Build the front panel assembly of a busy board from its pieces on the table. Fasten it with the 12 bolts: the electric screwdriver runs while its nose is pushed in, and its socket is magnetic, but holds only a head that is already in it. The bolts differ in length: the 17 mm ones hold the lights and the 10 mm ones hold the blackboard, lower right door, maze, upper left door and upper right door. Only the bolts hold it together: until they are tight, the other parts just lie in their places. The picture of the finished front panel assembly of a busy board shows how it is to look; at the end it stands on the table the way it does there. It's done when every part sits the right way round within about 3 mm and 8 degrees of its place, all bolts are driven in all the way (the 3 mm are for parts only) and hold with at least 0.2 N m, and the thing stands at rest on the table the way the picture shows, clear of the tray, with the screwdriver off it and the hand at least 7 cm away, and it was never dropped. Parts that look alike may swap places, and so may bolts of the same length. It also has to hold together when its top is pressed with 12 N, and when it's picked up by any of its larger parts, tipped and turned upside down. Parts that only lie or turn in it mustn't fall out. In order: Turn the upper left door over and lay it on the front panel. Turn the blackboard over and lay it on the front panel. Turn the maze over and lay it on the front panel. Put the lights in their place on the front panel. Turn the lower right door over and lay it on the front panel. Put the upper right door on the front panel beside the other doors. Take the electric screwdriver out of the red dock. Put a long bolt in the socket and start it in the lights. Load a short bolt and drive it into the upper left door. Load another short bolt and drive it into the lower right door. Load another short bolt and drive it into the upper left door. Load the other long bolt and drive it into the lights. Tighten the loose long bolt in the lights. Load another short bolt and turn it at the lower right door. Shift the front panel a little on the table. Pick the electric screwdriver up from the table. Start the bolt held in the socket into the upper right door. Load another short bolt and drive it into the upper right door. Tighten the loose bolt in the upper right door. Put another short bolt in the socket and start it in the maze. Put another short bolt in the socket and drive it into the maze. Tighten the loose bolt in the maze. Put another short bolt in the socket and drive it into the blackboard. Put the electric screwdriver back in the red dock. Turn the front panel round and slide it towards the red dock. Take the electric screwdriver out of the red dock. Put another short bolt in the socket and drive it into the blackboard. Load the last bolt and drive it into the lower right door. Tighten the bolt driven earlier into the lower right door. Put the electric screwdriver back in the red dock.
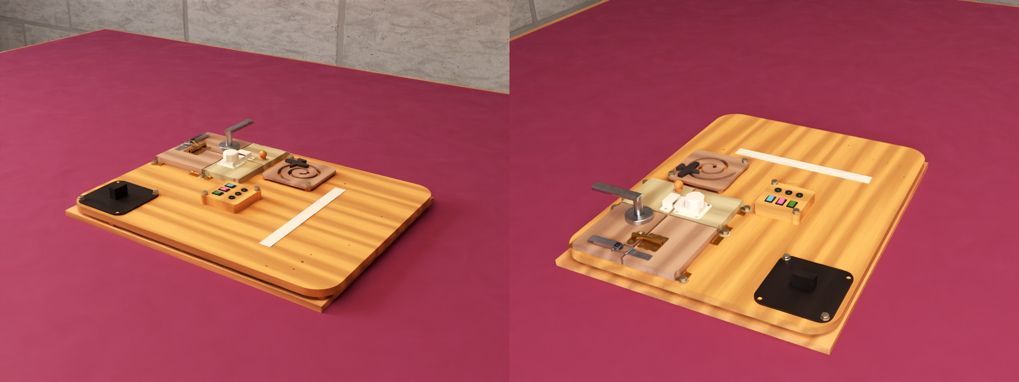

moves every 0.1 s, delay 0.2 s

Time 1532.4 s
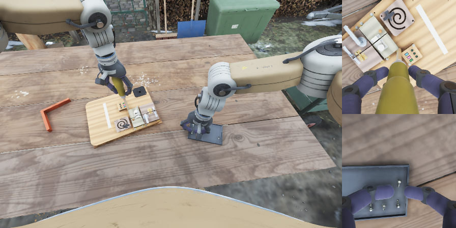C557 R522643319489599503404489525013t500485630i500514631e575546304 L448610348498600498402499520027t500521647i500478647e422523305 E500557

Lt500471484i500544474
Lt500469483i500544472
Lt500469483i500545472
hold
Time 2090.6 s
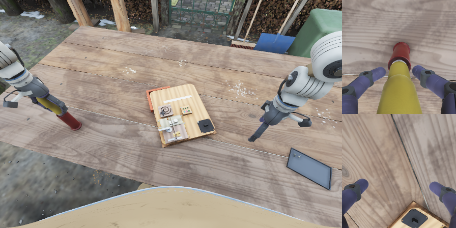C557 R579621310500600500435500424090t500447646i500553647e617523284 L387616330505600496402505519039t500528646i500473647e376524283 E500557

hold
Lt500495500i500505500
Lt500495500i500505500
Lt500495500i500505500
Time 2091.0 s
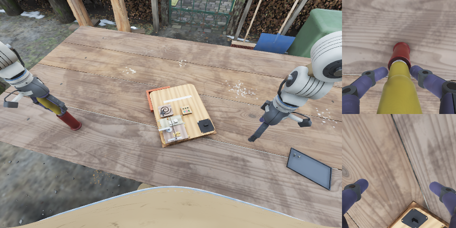C557 R579621310500600500435500424090t500447646i500553647e617523284 L387616330505600496402505519030t500523646i500477646e376524283 E500557

Lt500500499i500505500
Lt500490496i500513495
Lt500478491i500529486
Lt500468484i500542474
Li500542474
Lt500469484
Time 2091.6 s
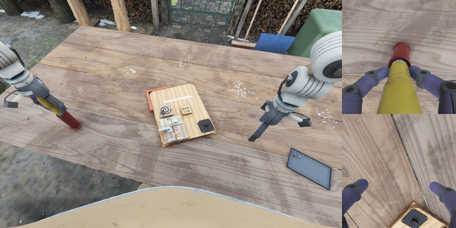C557 R579621310500600500435500424090t500447646i500553647e617523284 L387616330505600496402505519024t500521646i500480646e376524283 E500557

Le495533500
hold
hold
Li500542474
hold
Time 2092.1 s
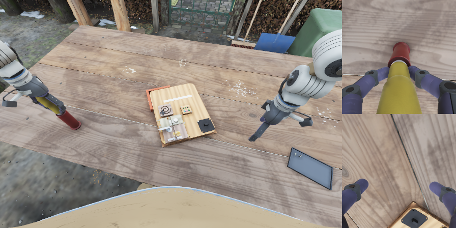C557 R579619310500600500435500424090t500447646i500553647e618522284 L387615330505600496402505519022t500519645i500481646e374530283 E500557

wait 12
L501498499
L501496499
L500490499e502492502
L500482499
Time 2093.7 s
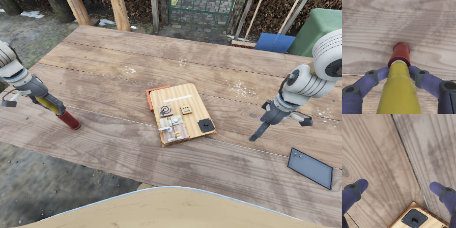C557 R579619310500600500435500424090t500447646i500553647e618522284 L387615330505600496402505519022t500519646i500481646e374531283 E500557

L500472499e504479501
L499464500e506472500
L499457500e509469500
L499456499e510470500
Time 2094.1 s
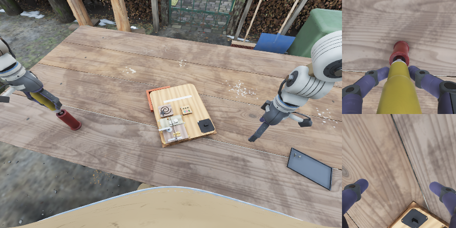C557 R579620310500600500435500424090t500447646i500553647e618523284 L387607330505600496402506519022t500519646i500481646e374527282 E500557

L499456500
L499459500
L499468500
L499477499
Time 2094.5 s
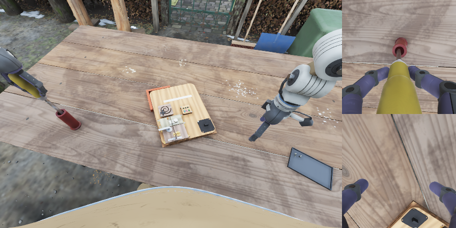C557 R579619310500600500435500424090t500447646i500553647e618522284 L386591331505600497402506519022t500519646i500481646e377513281 E500557

L500487499
L500494499
hold
hold
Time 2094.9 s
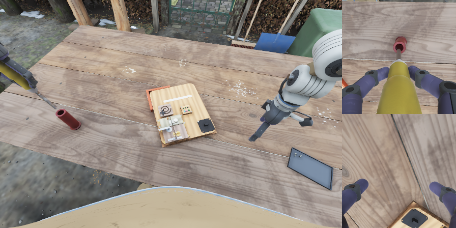C557 R579620310500600500435500424090t500447646i500553647e618523284 L385581331505600496402506519022t500519645i500481646e380506280 E500557

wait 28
Rt500499500i500501500
Rt500495501i500505501
Rt500488501i500512501 Li500543473
Rt500483500i500517500
Rt500485499i500515499
Rt500491499
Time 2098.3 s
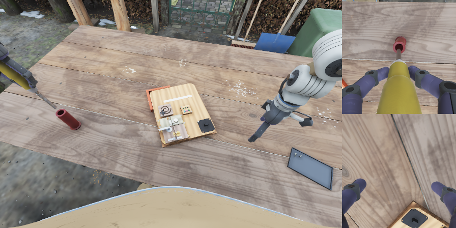C557 R579620310500600500435500424097t500443647i500556647e618523284 L385581331505600496402506519022t500519645i500481646e381506280 E500557

hold
Ri500501500
hold
hold
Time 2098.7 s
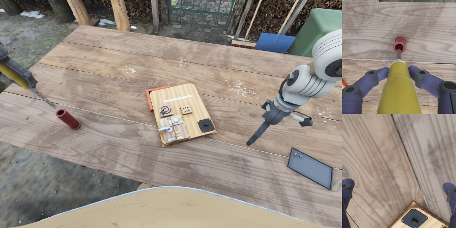C557 R579620310500600500435500424126t500426646i500574646e618523284 L385581331505600496402506519022t500519646i500481646e381506280 E500557

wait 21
R500498499500501500500t500502501i500498501 L501497498
R498497500500504500500t500506502i500492503 L501496498
R494496501500508500500t500512504i500483505 L502494498e505494501
R486497503501517501500t500522505i500466506 L506492497
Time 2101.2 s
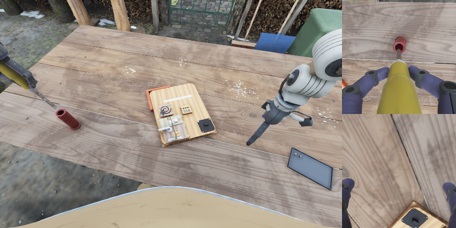C557 R578619310500600500434500425126t500426646i500573647e618522284 L385581331505600496402506519022t500519646i500481646e381505280 E500557

R480500506501525501500t500522503i500465503 L512491494e504491497
R476504508501530501500t500526501i500459498 L521493490500500501500e503489494
R474507508501533501500t500518498i500472495 L530496486
R474508508501535502500t500517496i500478492 L539500482500500501500
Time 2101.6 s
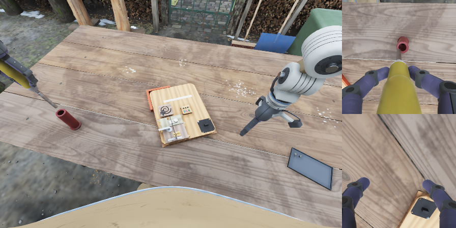C557 R572619313500600501416500446072t500450651i500539653e614523287 L389579330505600496402505519022t500519646i500481646e381502279 E500557

R474508508501535502500t500519491i500483488 L543502481501500501500e501497499
R474509508500534502500t500520491i500484488 L545503481
R474509508500534503500t500515492i500490492 L545502481500500500500
R474508508501534503500t500486499i500519491 L544503481500500501500
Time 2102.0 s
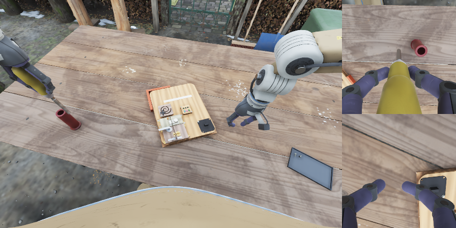C557 R561623317499600502400499495017t500476645i500509642e605527294 L405580323502600497402502520022t500519646i500481646e381500276 E500557

R473508508501535502500t500480496i500514493e477511511 L545503480
R475508508500533502500t500487491 L544503480500501500500e518495513
R477506507500530503500t500500489i500499498 L544503480
R483504505501522502500t500504493 L545502481500500500500
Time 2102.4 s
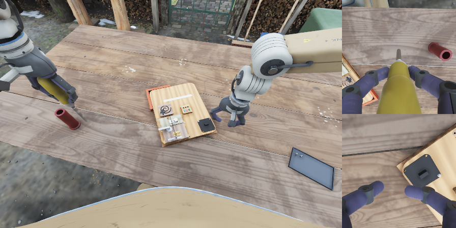C557 R549626321498600503411496545032t500468639i500516631e596530299 L424580315500600498402500520022t500519645i500481646e385498279 E500557

R490504501500514501500t500504497 L544505481
R496500501500507501500t500506499 L542503482500500500500
Rt500507500 L536502484500500501500e529496512
Rt500507500 L527500487
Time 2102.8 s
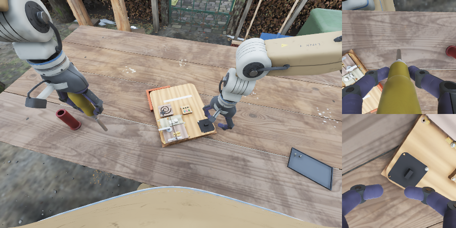C557 R543630323497600504428495569026t500472630i500514630e589535302 L442584307498600498402499520022t500519645i500481646e395497286 E500557

Rt500506500 L517499492
Rt500505500 L508499496
Rt500505500 L502499498
Rt500502500
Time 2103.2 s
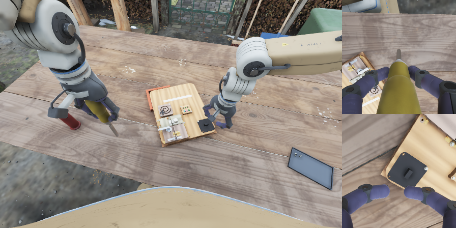C557 R542629324496600504428494569017t500480630i500514630e589535302 L452585303497600499402497520022t500519645i500481646e404495289 E500557

Rt500502498i500495498
Rt500505496i500490495
Rt500506496i500489494
Rt500500502i500504502 B499495497
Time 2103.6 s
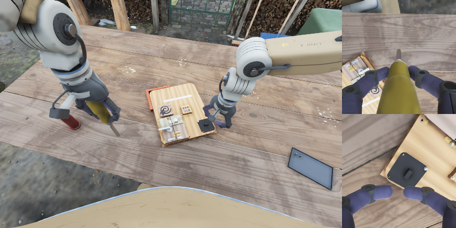C557 R542629324496600504428494569011t500484629i500512630e589535302 L452585303497600498402498520022t500519645i500481646e405495290 E500557

Rt500498503 B498486492
B496474486
B494463480
B493454475
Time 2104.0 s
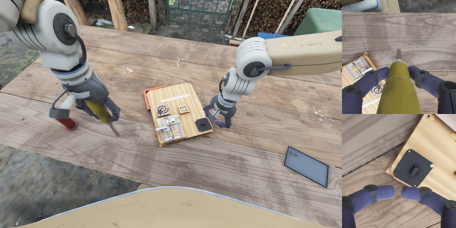C557 R543629323497600504428495569009t500486630i500512630e589535302 L453585302498600498402498520022t500519645i500481646e405495289 E500557

B491446470
B490441468
B490438466
B489436465
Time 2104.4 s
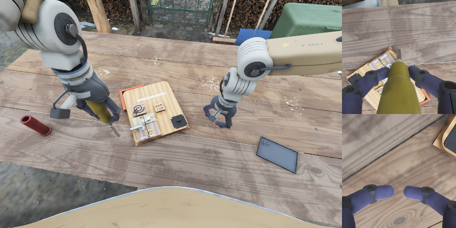C557 R543629323496600504428494569012t500485630i500514631e586535303 L452585302497600498402498520022t500519645i500481646e402495289 E500557

B490441467
B491445470
Lt500470485 B492451473
B493459478
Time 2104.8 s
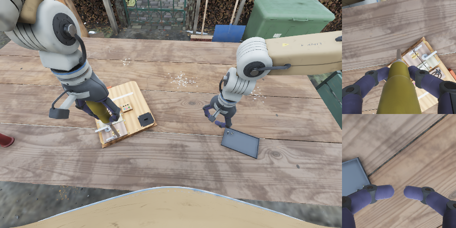C557 R542629323496600504428494569012t500485630i500514631e589535302 L452585302497600498402498520022t500519645i500481646e404495289 E500557

B495470484
B498482490
hold
hold
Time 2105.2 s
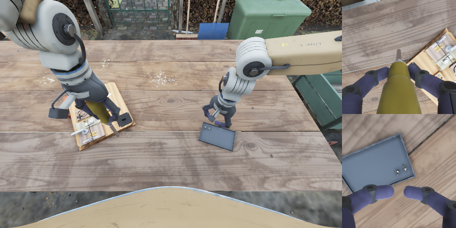C557 R542629324496600504428494569012t500485630i500514631e586535302 L451585303497600498402497520022t500519646i500481646e402495289 E500557

hold
hold
hold
hold
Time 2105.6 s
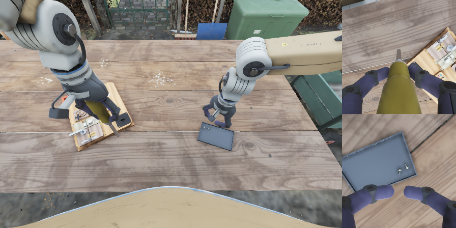C557 R543629324496600504428494569012t500485630i500514631e590535302 L452585303498600498402498520022t500519646i500481646e405495289 E500557

hold
hold
hold
hold
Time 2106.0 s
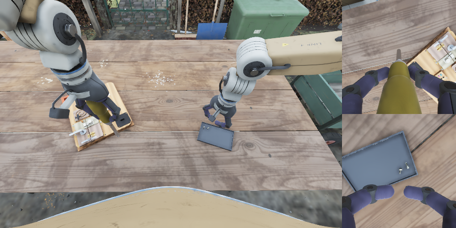C557 R542629324496600504428494569012t500485630i500514631e589535302 L452585303497600498402498520022t500519646i500481646e405495289 E500557

hold
R500499499
R500505500
R500512500
R500522501
R500529501
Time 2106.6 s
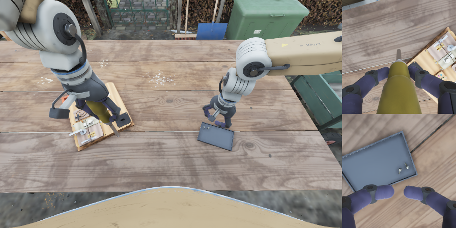C557 R542630324496600504428494569012t500485630i500514631e589536302 L452585303497600498402498520022t500519646i500481646e405495290 E500557

R500526501
R500517501
R500509500
hold
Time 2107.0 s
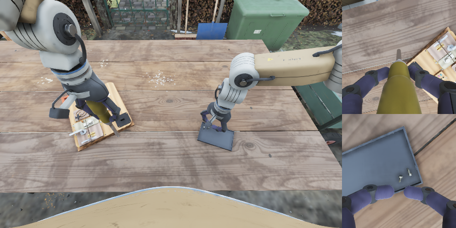C557 R542641325496600504428495569012t500485630i500514631e587543302 L452585303497600498402498520022t500519646i500481646e405495289 E500557

hold
R501498499
hold
hold
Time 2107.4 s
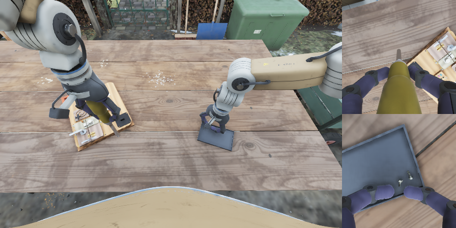C557 R542644325496600504428494569012t500485630i500514631e586545302 L452585303497600498402498520022t500519646i500481646e405495289 E500557

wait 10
R499500499501501500500
R498502500501503500500
R498503500500505500500
R499504500500506501500
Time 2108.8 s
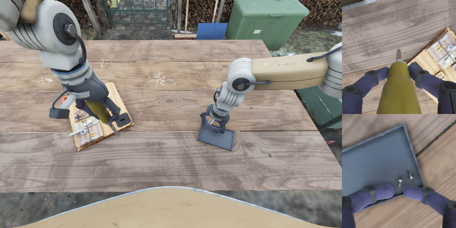C557 R542644325496600505429494570012t500485630i500514631e586545302 L452585303497600498402498520022t500519646i500481646e405495289 E500557

R499504499500505501500
R500502499
R500501499
R500501499
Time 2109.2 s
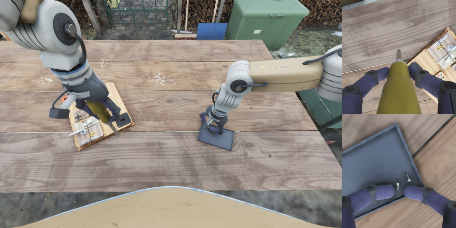C557 R541646325496600505434494575012t500485630i500514631e586547302 L452585303497600498402498520022t500519646i500481646e405495289 E500557

R500502500
R500502500
R500501499
R500498499
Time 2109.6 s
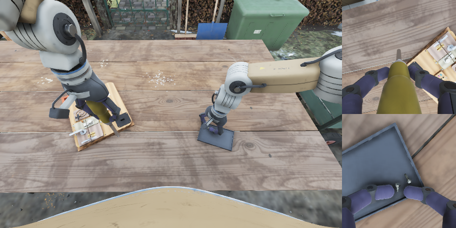C557 R541648326496600505434494575012t500485630i500514631e585548302 L452585303497600498402498520022t500519646i500481646e405495290 E500557

R500498499
hold
hold
hold
